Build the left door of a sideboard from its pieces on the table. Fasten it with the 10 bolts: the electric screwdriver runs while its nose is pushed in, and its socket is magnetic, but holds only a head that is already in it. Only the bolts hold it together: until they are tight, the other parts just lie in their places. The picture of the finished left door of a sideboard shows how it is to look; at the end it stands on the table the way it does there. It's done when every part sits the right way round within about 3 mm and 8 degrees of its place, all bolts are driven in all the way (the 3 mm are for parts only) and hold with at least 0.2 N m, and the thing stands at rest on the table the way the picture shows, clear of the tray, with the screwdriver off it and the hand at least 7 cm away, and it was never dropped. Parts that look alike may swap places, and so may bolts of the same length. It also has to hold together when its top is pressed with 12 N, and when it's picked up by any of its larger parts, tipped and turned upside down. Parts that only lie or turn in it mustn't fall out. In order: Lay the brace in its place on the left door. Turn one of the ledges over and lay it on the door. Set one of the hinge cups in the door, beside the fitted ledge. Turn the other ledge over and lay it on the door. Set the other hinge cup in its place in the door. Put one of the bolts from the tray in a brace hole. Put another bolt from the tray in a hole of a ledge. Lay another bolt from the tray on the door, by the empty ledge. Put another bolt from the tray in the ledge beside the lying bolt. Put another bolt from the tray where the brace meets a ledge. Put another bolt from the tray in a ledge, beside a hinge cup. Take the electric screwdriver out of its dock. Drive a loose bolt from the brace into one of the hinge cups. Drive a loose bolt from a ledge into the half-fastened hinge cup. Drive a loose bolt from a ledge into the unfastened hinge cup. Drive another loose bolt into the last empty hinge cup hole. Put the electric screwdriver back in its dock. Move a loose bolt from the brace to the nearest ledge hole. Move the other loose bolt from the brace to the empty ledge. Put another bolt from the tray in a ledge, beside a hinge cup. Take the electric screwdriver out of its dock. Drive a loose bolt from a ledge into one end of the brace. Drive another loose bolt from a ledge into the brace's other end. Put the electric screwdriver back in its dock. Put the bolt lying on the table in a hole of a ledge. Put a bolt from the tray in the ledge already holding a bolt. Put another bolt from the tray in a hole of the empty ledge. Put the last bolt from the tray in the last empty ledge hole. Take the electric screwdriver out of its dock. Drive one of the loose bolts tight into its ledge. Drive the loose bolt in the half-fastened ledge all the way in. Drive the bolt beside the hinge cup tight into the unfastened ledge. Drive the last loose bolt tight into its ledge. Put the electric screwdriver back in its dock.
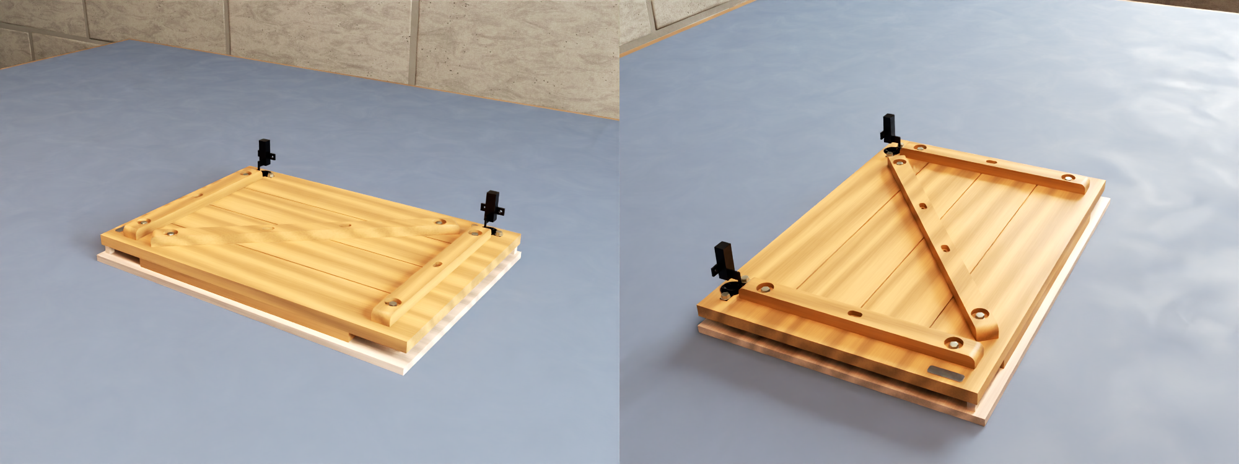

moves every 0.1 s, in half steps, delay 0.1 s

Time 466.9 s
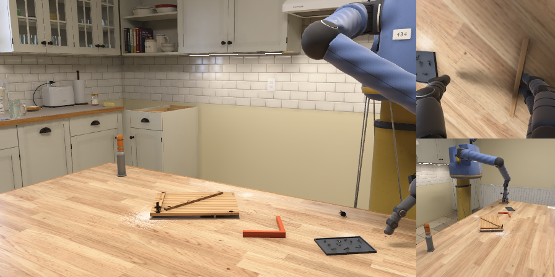C511 R655618510482598498598518510152t500413677i515587678m485587677e590475554

hold
R505500502
hold
hold
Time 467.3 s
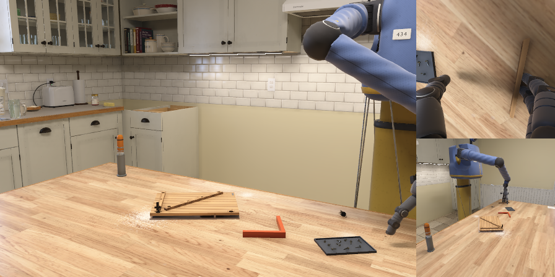C511 R656618510482598498598518510151t500413677i515586678m485586678e591476553

hold
hold
R503498501
R501486502499500503500
R500474500
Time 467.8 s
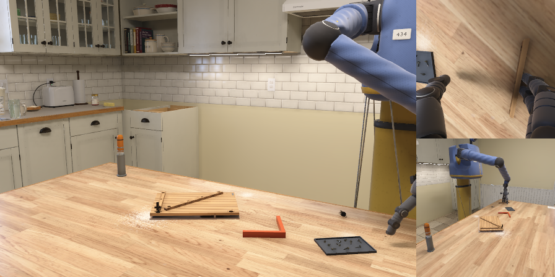C511 R656618511482598498598518510151t500413677i515586678m485585678e591476553

R490470498
R481476498
R486486498
hold
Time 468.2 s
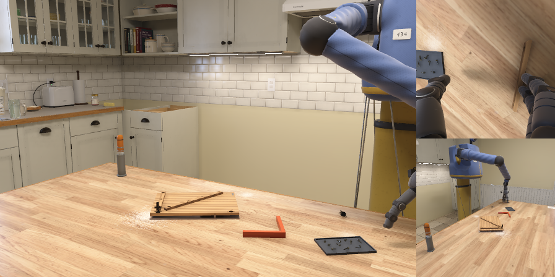C511 R653613510481598498598519510150t500413677i515586678m485585678e589472554

hold
hold
hold
hold
